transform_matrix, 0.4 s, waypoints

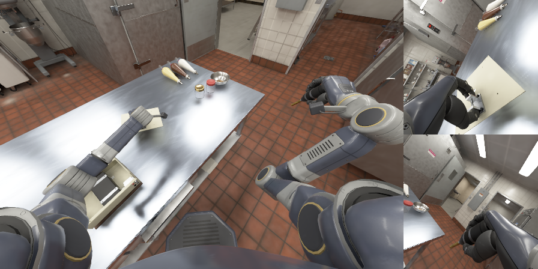R 472 -421 370, 59 -15 -80, 77 -20 61, 27, tips 14 27 124, 24 69 125, 7 70 125, -10 43 56, -22 42 51. L 630 295 101, 7 34 -94, -94 -28 -17, 32, tips 15 -24 124, 24 -70 125, 6 -71 125, -10 -43 56, -22 -42 51. Base. Camera 109 -5 673, 59 -4 -81, -7 -100 0
right matrix: 0.248 0.771 0.586 0.472 0.969 -0.197 -0.151 -0.421 -0.001 0.605 -0.796 0.370; gripper: 0.027; thumb: 0.014 0.027 0.124; index: 0.024 0.069 0.125; middle: 0.007 0.070 0.125; ring: -0.010 0.043 0.056; little: -0.022 0.042 0.051
left matrix: 0.325 -0.943 0.071 0.630 -0.898 -0.284 0.337 0.295 -0.298 -0.174 -0.939 0.101; gripper: 0.032; thumb: 0.015 -0.024 0.124; index: 0.024 -0.070 0.125; middle: 0.006 -0.071 0.125; ring: -0.010 -0.043 0.056; little: -0.022 -0.042 0.051
base: 0.000 0.000 0.000

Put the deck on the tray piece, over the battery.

right matrix: 0.248 0.771 0.586 0.471 0.969 -0.197 -0.152 -0.421 -0.002 0.605 -0.796 0.371; gripper: 0.013; thumb: 0.018 0.057 0.113; index: 0.022 0.054 0.121; middle: 0.006 0.053 0.118; ring: -0.011 0.043 0.056; little: -0.021 0.042 0.051
left matrix: -0.119 -0.964 0.237 0.612 -0.934 0.190 0.301 0.286 -0.336 -0.186 -0.923 0.148; gripper: 0.018; thumb: 0.019 -0.061 0.109; index: 0.022 -0.053 0.120; middle: 0.005 -0.051 0.117; ring: -0.010 -0.043 0.055; little: -0.021 -0.041 0.051
